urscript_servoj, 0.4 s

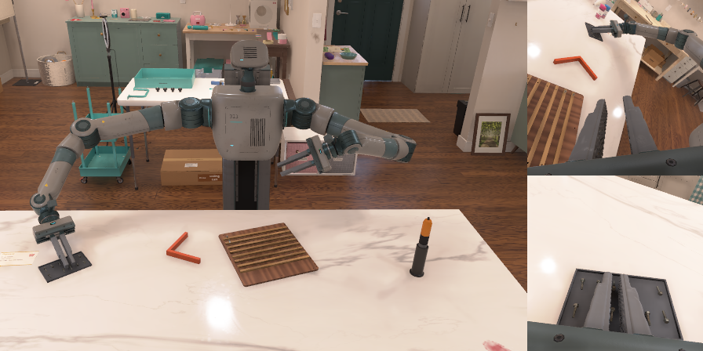R joints 75 76 -106 66 0 42 -104, 668 -610 782, 72 51 -46, 58 -81 0, 11. L joints 62 65 -50 129 -55 52 8, 449 120 1028, -1 -91 -42, -70 -29 65, 24. Torso joints 594. Base. Camera 1974 -41 1775, -89 5 -45, 5 100 3
servoj([1.3034, 1.3245, -1.8474, 1.1518, 0.0017, 0.7251, -1.8206]) # right
rq_move(234) # right
servoj([1.0813, 1.1311, -0.8668, 2.2556, -0.9559, 0.9130, 0.1476]) # left
rq_move(206) # left
set_torso([0.594])
set_base([0.000, 0.000, 0.0000])

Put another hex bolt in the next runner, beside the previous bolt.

servoj([1.2921, 1.3196, -1.8428, 1.1480, 0.0120, 0.7223, -1.8319]) # right
set_base([0.000, 0.000, -0.0001])
